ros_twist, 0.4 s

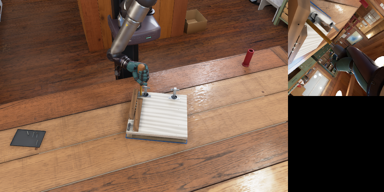R 518 -53 205, 100 -1 -6, -1 97 -23, 0, tips 35 63 103, 20 37 69, 5 35 70, -9 28 70, -20 27 69. Base. Camera 1362 -338 1087, -64 21 -74, 31 95 1

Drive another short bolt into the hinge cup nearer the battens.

twist: {linear: {x: 0.000, y: -0.001, z: -0.005}, angular: {x: 0.00, y: 0.00, z: 0.00}}
gripper: {position: 0.000}
thumb: {thumb_x: 0.000, thumb_y: 0.000, thumb_z: 0.000}
index: {index_x: 0.000, index_y: 0.000, index_z: 0.000}
middle: {middle_x: 0.000, middle_y: 0.000, middle_z: 0.000}
ring: {ring_x: 0.000, ring_y: 0.000, ring_z: 0.000}
little: {little_x: 0.000, little_y: 0.000, little_z: 0.000}
cmd_vel: {linear: {x: 0.000, y: 0.000}, angular: {z: 0.000}}
